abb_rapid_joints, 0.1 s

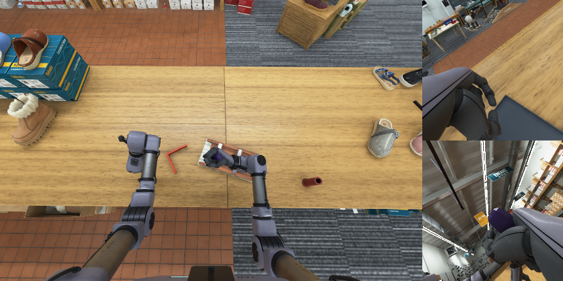R joints -2 -5 93 110 -87 -18, 340 36 1053, -52 83 19, 79 39 48, 0, tips 35 64 102, 21 39 66, 5 38 66, -11 34 62, -26 31 59. L joints 13 4 74 -15 -112 163, 394 396 833, 18 17 -97, 95 -29 13, 0, tips 16 -36 109, 22 -57 110, 5 -44 74, -11 -40 66, -27 -38 60. Torso joints 558. Base. Head 0 69. Camera 214 1 1644, 36 0 -93, 0 -100 0
T_ROB_R: MoveAbsJ [-2.3,-5.4,93.3,110.4,-86.8,-18.1], vmax, fine, tool0;
T_ROB_R: g_MoveTo 0.0;
T_ROB_R: Set_thumb [34.9,64.2,102.4];
T_ROB_R: Set_index [21.3,39.2,66.2];
T_ROB_R: Set_middle [5.0,38.0,66.2];
T_ROB_R: Set_ring [-10.8,33.7,62.2];
T_ROB_R: Set_little [-25.7,31.3,59.0];
T_ROB_L: MoveAbsJ [13.5,4.5,74.3,-15.4,-112.5,163.3], vmax, fine, tool0;
T_ROB_L: g_MoveTo 0.0;
T_ROB_L: Set_thumb [15.8,-35.8,108.6];
T_ROB_L: Set_index [21.8,-56.9,109.6];
T_ROB_L: Set_middle [5.0,-43.7,74.3];
T_ROB_L: Set_ring [-11.3,-40.0,66.0];
T_ROB_L: Set_little [-27.0,-37.6,59.7];
Set_torso [557.9];
Set_base [0.0,0.0,0.0];
Set_head [0.0,68.8];

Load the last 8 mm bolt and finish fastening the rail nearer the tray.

T_ROB_R: MoveAbsJ [-2.4,-5.6,93.5,110.1,-86.9,-18.2], vmax, fine, tool0;
T_ROB_R: Set_thumb [34.5,65.3,101.6];
T_ROB_R: Set_index [19.3,46.1,59.2];
T_ROB_R: Set_middle [8.0,47.0,58.2];
T_ROB_R: Set_ring [-7.8,41.7,54.1];
T_ROB_R: Set_little [-24.7,41.4,46.7];
T_ROB_L: MoveAbsJ [13.3,4.6,74.5,-15.4,-112.6,163.3], vmax, fine, tool0;
T_ROB_L: g_MoveTo 0.4;
T_ROB_L: Set_thumb [15.8,-35.6,108.7];
T_ROB_L: Set_index [21.7,-56.2,109.2];
T_ROB_L: Set_middle [5.0,-43.7,74.4];
T_ROB_L: Set_ring [-11.4,-40.1,66.5];
T_ROB_L: Set_little [-27.1,-37.5,59.7];
Set_base [29.7,-21.1,-0.4];
